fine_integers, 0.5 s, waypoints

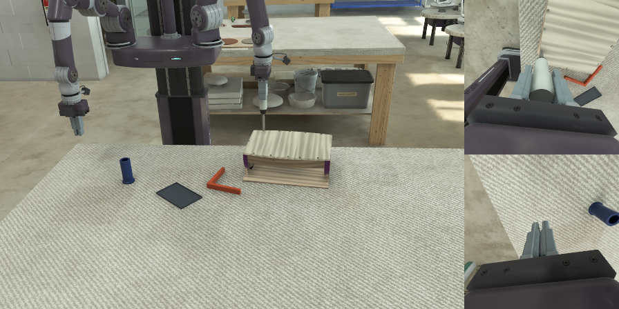R 411 -266 182, 0 0 -100, 0 100 0, 6. L 237 423 267, 0 0 -100, 100 -8 0, 35. Base. Camera 1816 522 841, -88 -13 -46, -12 99 -4
41112,-26606,18244,-26,31412,-55,559,23741,42270,26725,23076,21292,-7,3461,0,0,0

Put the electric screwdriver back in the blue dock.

41177,-26629,18211,-27,31424,-62,780,23768,42164,26367,22869,21516,-112,2463,13,8,-5
